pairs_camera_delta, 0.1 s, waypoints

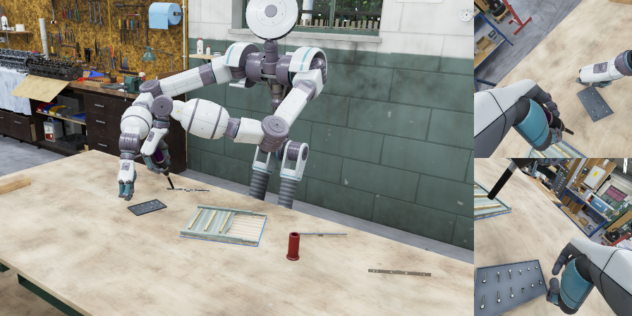R -474 179 1862, -3 94 33, -8 33 -94, 0, tips 24 44 133, 27 73 135, 9 55 93. L -305 31 1721, 31 75 58, 66 -61 44, 23, tips 22 -31 153, 34 -75 154, 7 -75 155. Base. Camera 1608, 3 -94 -33

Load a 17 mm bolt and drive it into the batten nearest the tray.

R: position x=+0 y=+0 z=+0 thumb thumb_x=+0 thumb_y=+0 thumb_z=+0 index index_x=+0 index_y=+0 index_z=+0 middle middle_x=+0 middle_y=+0 middle_z=+0 | L: position x=+0 y=-2 z=+0 rotation rx=-0.5 ry=-0.4 rz=+0.7 grip=-15 thumb thumb_x=+2 thumb_y=-34 thumb_z=-11 index index_x=-4 index_y=+18 index_z=-7 middle middle_x=+0 middle_y=+22 middle_z=-12 | base forward=+0 left=+0 turn_left=+0.0
